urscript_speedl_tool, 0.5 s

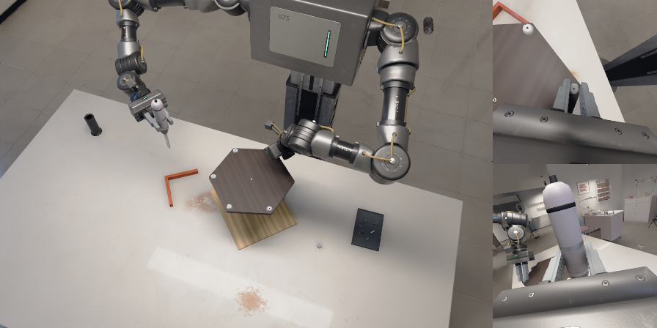R -282 999 829, 60 0 -80, -80 -1 -60, 34. L 59 1188 858, -31 85 42, 81 1 59, 18. Base. Camera 1402, -2 83 56, 100 3 0

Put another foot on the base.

speedl(in_tool([0.000, 0.000, 0.000, 0.00, 0.00, 0.00]), a=5) # right
rq_move(255) # right
speedl(in_tool([-0.001, 0.000, -0.001, 0.00, 0.00, 0.00]), a=5) # left
rq_move(189) # left
set_base([0.000, 0.000, 0.000])
